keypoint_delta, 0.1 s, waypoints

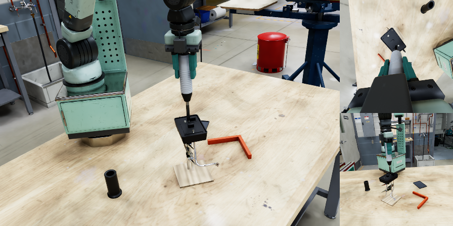R 15 359 872, 0 100 0, -96 0 28, 35. Camera 727, -4 49 87, 100 9 0

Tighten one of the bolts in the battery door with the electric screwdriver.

R500499498466500514534500494
